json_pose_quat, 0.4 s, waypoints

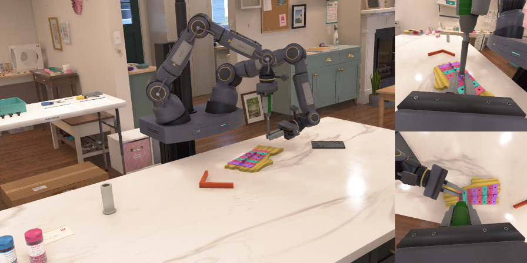R 403 142 982, -1 0 -100, 35 -94 0, 29. L 406 149 854, -19 -96 -21, -98 20 0, 12. Base. Camera 1759 -1112 1434, -80 52 -28, 56 83 -7
{"right": {"position": [0.403, 0.142, 0.982], "rotation": [0.000, 0.984, 0.180, -0.003], "gripper": 0.029}, "left": {"position": [0.406, 0.149, 0.854], "rotation": [0.488, 0.492, -0.601, 0.398], "gripper": 0.012}, "base": [0.000, 0.000, 0.000]}

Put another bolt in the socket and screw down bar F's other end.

{"right": {"position": [0.402, 0.134, 0.988], "rotation": [-0.004, 0.984, 0.180, -0.002], "gripper": 0.000}, "left": {"position": [0.408, 0.166, 0.853], "rotation": [0.480, 0.493, -0.614, 0.387]}}
